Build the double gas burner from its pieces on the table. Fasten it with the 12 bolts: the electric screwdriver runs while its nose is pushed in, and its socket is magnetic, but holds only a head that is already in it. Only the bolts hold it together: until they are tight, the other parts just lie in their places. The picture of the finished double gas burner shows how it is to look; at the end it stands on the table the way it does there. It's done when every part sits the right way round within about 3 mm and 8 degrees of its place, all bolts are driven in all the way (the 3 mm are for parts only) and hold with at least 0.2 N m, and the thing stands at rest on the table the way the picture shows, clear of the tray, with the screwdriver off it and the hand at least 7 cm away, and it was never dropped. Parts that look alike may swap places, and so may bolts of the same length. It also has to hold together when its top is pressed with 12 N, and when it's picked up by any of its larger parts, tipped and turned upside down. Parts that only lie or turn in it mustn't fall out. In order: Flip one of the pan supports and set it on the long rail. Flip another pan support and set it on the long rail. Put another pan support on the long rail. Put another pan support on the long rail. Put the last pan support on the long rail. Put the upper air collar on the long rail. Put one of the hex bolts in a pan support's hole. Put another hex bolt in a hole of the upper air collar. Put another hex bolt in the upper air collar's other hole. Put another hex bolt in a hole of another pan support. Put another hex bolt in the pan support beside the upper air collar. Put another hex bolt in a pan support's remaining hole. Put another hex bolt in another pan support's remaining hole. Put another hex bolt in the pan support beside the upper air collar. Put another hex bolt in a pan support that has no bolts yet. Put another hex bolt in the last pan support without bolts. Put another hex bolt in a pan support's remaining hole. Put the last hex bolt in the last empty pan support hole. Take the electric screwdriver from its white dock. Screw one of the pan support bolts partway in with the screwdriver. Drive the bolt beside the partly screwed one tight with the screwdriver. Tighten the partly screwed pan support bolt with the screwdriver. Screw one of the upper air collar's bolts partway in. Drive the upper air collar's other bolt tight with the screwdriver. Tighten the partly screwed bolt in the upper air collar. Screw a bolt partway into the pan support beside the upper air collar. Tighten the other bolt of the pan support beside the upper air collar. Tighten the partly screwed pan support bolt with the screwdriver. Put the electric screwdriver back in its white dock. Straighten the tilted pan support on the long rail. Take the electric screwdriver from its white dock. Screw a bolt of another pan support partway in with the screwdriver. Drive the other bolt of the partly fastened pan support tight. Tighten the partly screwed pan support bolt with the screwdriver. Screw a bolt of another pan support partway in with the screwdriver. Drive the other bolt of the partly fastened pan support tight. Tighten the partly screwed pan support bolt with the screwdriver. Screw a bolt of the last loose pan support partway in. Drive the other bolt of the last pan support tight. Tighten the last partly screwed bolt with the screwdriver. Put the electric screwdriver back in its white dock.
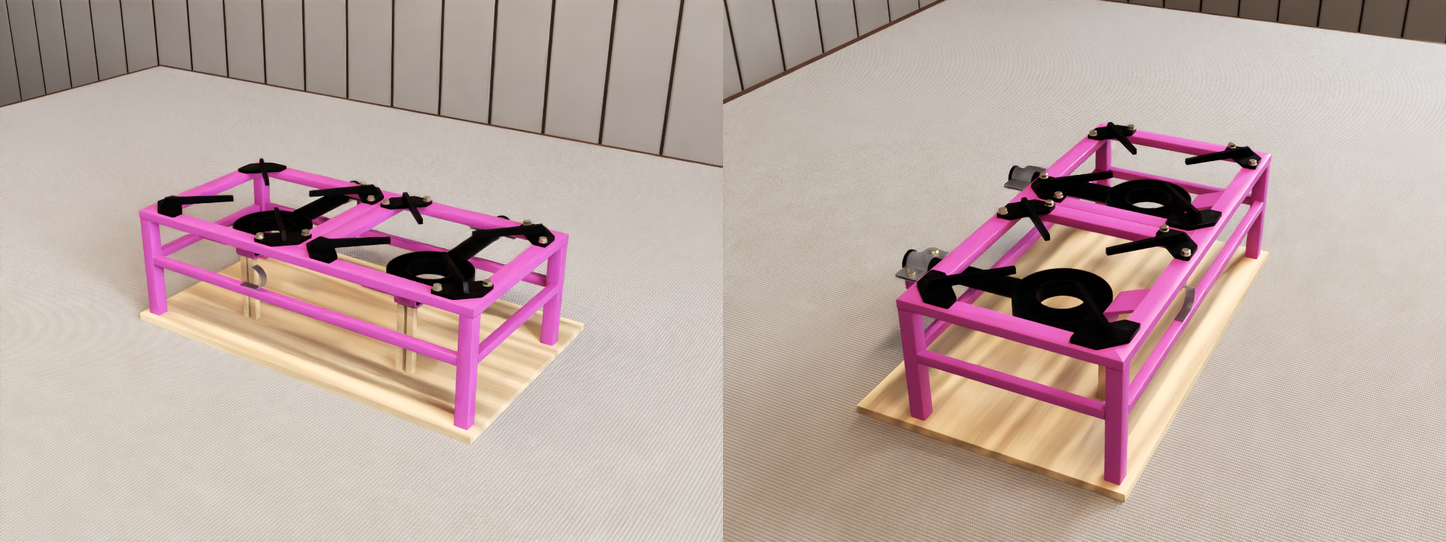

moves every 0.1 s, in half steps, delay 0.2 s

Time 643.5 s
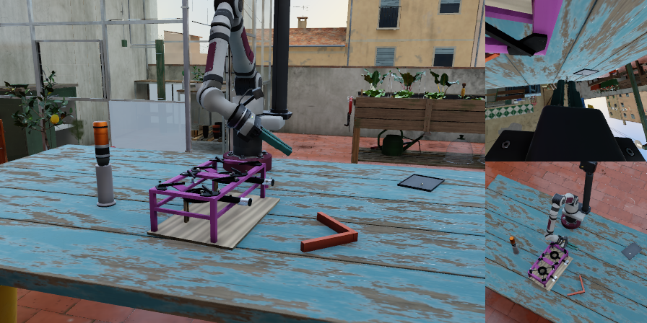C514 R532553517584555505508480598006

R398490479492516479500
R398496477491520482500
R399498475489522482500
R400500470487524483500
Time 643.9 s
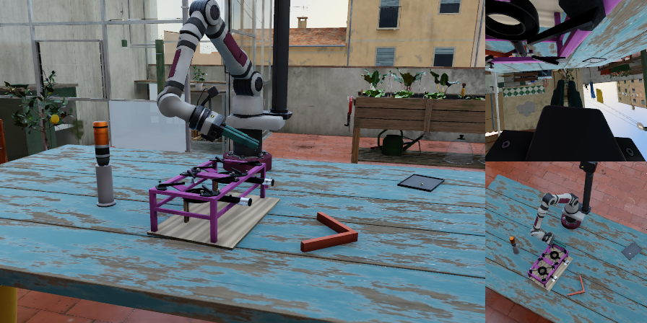C514 R510549513591540492516483597006

R399504467485528485500
R398506465484530488500
R403510467485530490500
R416514474485526492500
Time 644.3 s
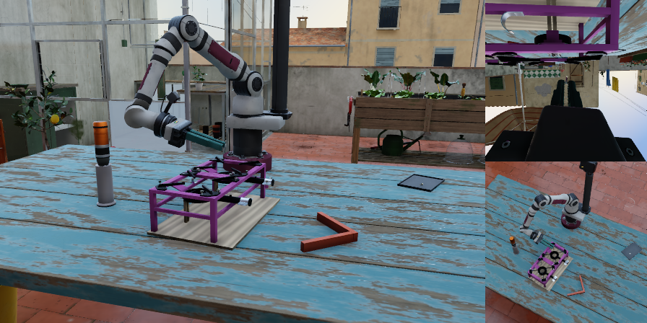C514 R487549507592527472532489594006

R436516481488520493500
R461516488493514496500
R482510495
hold
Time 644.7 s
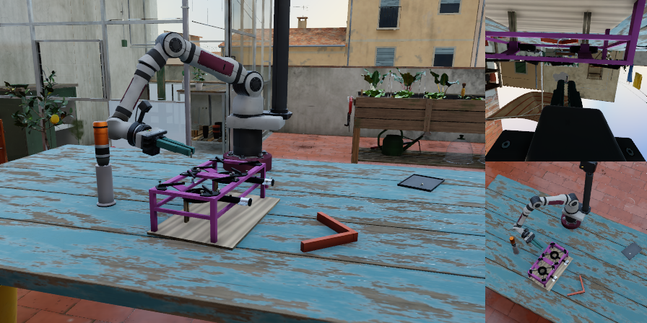C514 R469552502587516454547496588006

hold
hold
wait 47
R509502495
R519504488
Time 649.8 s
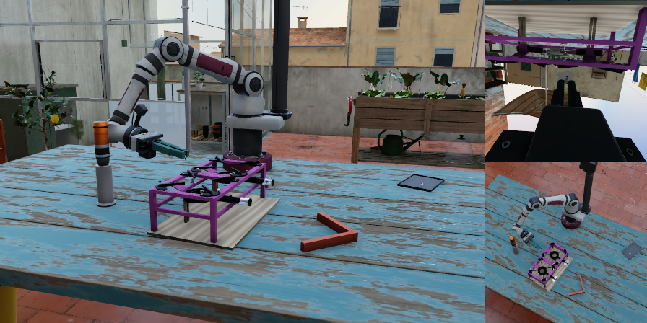C514 R467553501586515451550497587006

R523504485
R519500486
R514500490
R510504493
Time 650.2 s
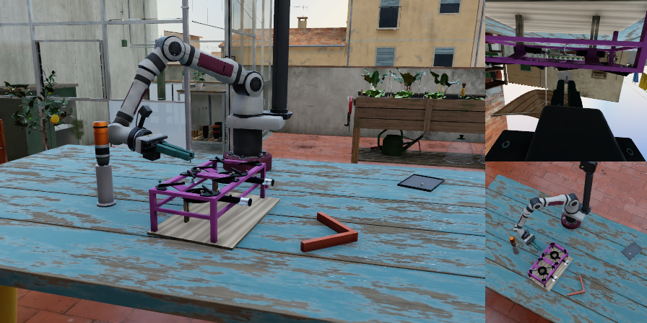C514 R471554499586515451550497587006

R509508495
R505512496
R502510499
hold
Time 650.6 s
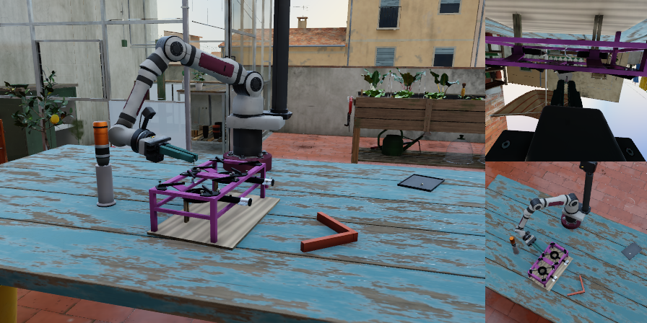C514 R473555497586515451550497587006

R498500501
hold
hold
hold
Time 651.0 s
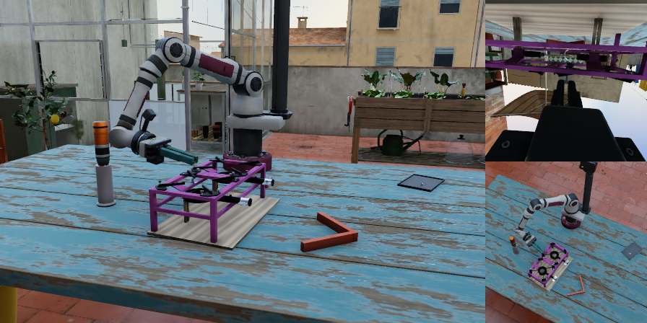C514 R473556497586515451550497587006

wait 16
R500502500
R501506498
R501508498
hold
hold
hold
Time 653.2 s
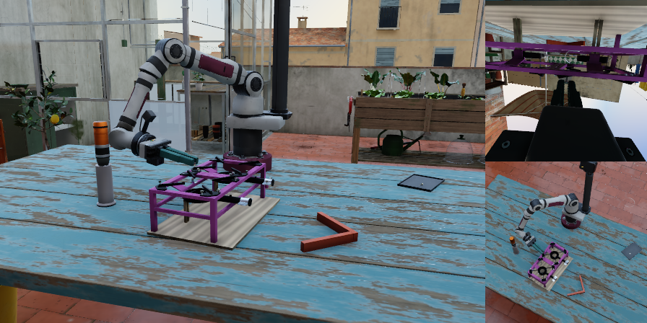C514 R473556497586515451550497587006

hold
hold
hold
hold
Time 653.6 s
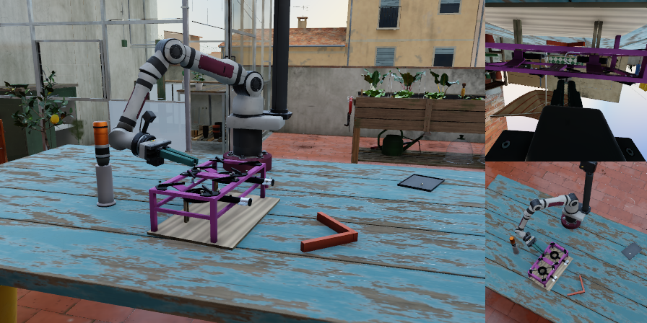C514 R473557497586515451550497587006

hold
hold
hold
hold
hold
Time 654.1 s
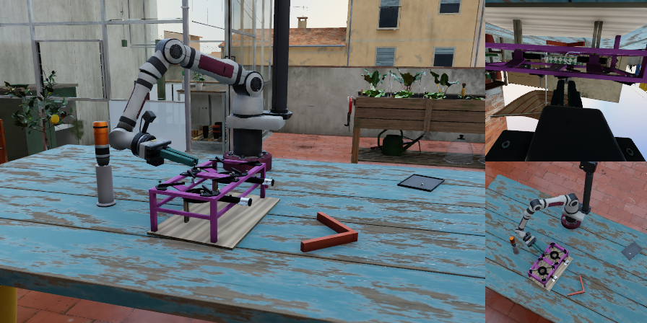C514 R473557497586515451550497587006

hold
hold
hold
hold
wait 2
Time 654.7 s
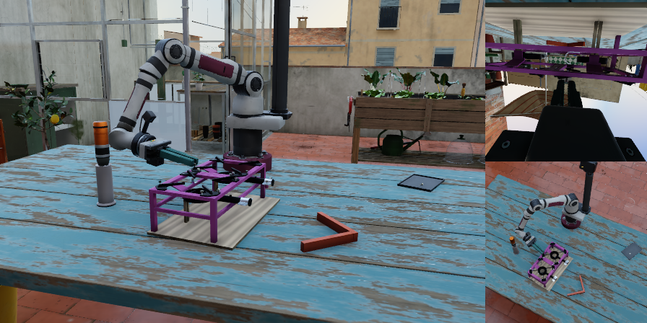C514 R473557497586515451550497587006

R501502502
hold
hold
hold
hold
